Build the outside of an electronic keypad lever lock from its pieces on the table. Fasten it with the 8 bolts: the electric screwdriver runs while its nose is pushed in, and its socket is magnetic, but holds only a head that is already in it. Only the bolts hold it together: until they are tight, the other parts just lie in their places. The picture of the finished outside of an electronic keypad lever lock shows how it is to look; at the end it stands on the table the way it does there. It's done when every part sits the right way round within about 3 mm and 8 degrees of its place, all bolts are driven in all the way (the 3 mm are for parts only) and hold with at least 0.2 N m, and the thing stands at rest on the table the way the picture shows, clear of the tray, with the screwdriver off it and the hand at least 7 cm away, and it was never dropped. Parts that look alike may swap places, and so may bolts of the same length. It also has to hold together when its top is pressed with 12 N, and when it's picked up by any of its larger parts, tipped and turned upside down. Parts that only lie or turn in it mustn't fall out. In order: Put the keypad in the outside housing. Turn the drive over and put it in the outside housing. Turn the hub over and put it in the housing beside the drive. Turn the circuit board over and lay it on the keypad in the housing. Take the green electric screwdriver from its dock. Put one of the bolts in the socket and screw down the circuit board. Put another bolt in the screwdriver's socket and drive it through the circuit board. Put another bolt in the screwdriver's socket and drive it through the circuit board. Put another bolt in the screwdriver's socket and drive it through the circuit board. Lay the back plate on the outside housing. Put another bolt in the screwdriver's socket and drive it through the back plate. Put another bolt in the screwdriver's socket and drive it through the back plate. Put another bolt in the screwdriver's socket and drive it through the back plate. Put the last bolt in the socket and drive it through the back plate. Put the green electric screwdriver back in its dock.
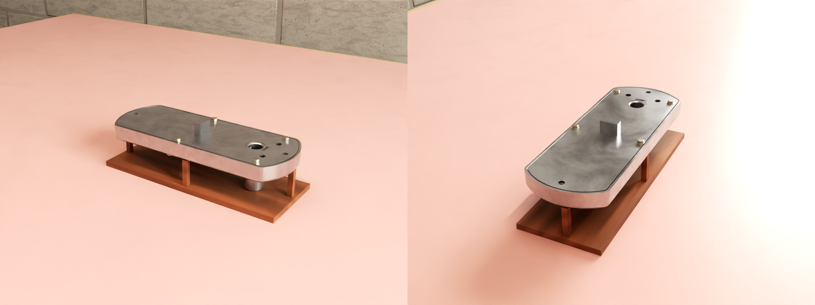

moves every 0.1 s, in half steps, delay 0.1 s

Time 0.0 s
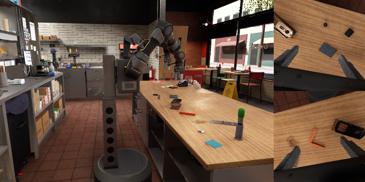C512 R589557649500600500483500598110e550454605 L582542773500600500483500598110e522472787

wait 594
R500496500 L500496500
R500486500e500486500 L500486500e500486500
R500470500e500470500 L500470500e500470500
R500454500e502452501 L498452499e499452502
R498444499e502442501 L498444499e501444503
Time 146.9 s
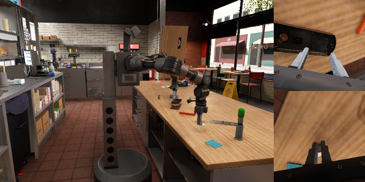C512 R605613548500600503552498586010e554517529 L591604691497597478465478409058e565510753

R498470574523440492500 L504484509464500503500
R499480584526432489500e496490498 L504484509466500504497
R498484590529428484500 L504482514466498504500
R498482590528428481500 L504480514464498503500e469526565
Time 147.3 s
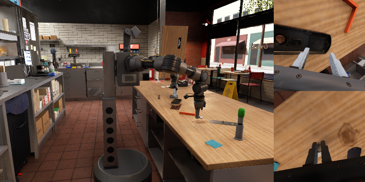C512 R605607563502598518512482598010e552515528 L592601693495589456465457417055e560516769

R497482589529428477500e496502495 L503480515464500503500
R497484589529430472500 L504482514465500501496
R493488587528430470500 L506484515466500504500
R496480587528432465500 L508476511464498503500
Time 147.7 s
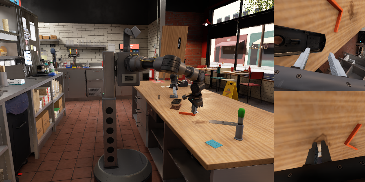C512 R604604581503592538461466586010e552515527 L593597696494576436467438429051e554522781

R493482587527434463500 L507478513464498503500
R493480587528438461500 L504480514464498503496
R497478589529440456500e505506503 L504480514466500504500
R498478590526440453500 L506480515466500504500
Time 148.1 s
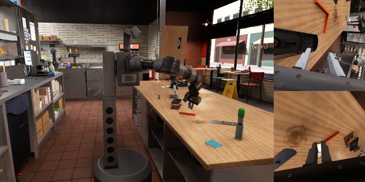C512 R603600598505583556421469552010e551517527 L594592699493558419469422446047e548529789

R499478589526442448500 L507480516464500503500
R496480587527446446500 L505482516464500503496
R494478586526448444500 L504478518464498503500
R495478584526452441500 L504476518464498503500
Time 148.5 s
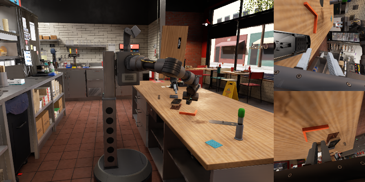C512 R603596616506569572401495513010e553519529 L595589702492538408471411466043e543536792

R497478585525454438500 L504478518466500504500
R498480586525458438500e524522522 L505480516467500502496
R498480586526462437500 L505480512467500502500
R498482583525464434500 L503482504471498502500
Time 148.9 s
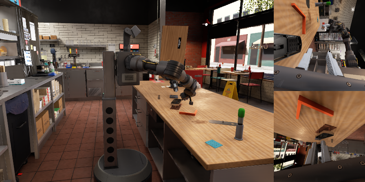C512 R602591633507553584408537484010e557523532 L596584705492515401473405488039e539544793

R498480583525468429500 L501486487477500504500
R496480582525472429500e531534535 L498490470484500500500
R496480582523474428500 L498494458491500500500
R496480582523478428500 L497498455
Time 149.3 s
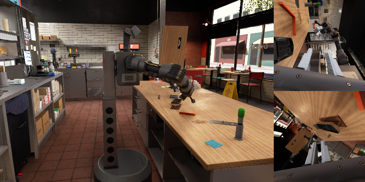C512 R601587649508534594441577477010e563530538 L596582702492501400474404501039e538551791

R496478582524482427500 L497498464
R496478582525486425500 L496500477
R497476580523490426500 L500498488
R497478580520494434500e529538559 L501498494
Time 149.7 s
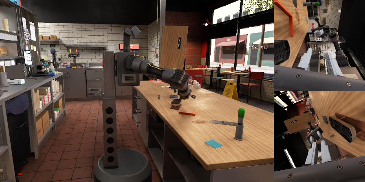C512 R601583666508514599489599487010e569538547 L596581696492500400474404502039e539554789

R498482579516496445500
R500488575512498461500
R500494566507500479500
R502498554503502490500
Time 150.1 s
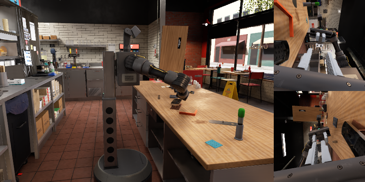C512 R601580681508501600523597497010e574545559 L596581695492500400474404502039e539554788

R503500536
R501500519
R500500509
R500500504
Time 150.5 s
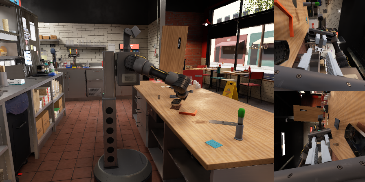C512 R601580688509500600526597497010e577548566 L596581695492500400474404502039e539554789

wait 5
R500500500
hold
hold
hold
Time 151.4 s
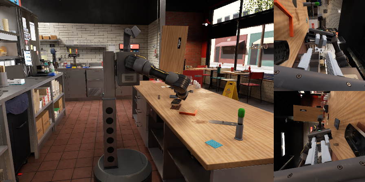C512 R601580688509500600526597497010e577548566 L596581695492500400474404502039e539554789

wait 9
L498500495
L498502487499500502500
L496502477
L496502470
L496500470
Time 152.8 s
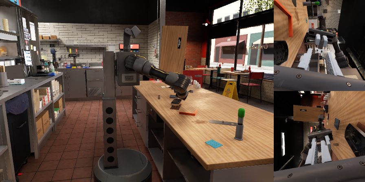C512 R601580688509500600526597497010e577548566 L595582692492500400474403502039e539555788

L496498475
L498498483
L499500490
L498500495
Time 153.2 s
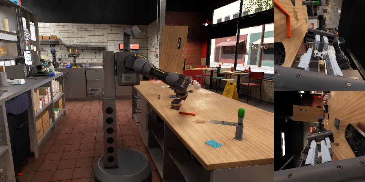C512 R601580688509500600526597497010e577548566 L595581688492500400474403502039e540556786

hold
hold
L499500502500500500461
hold
hold
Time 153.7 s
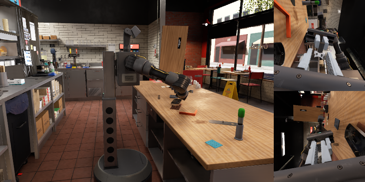C512 R601580688509500600526597497010e577548566 L595581687492500400474403502039e540556785

L500500500
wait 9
R500500500500500500514
hold
hold
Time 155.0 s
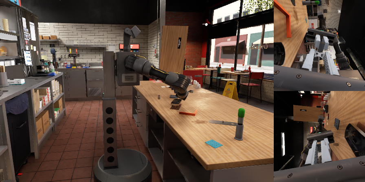C512 R601580688509500600526597497010e577548566 L595582687492500400474403502027e540556785

hold
hold
R498500495
R497500485
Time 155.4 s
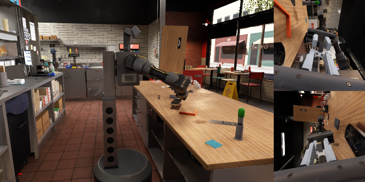C512 R601580688509500600526597497024e577548567 L595582687492500400474403502027e540556785

R495500468
R494500453
R496500445e484484459
R497500443
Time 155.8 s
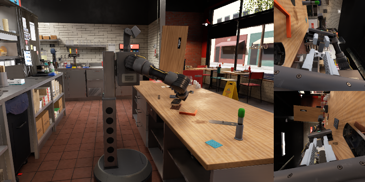C512 R600580681509500600526597497024e575547562 L595582687492500400474403502027e540556785

R499498456
R498500471
R498500487
hold
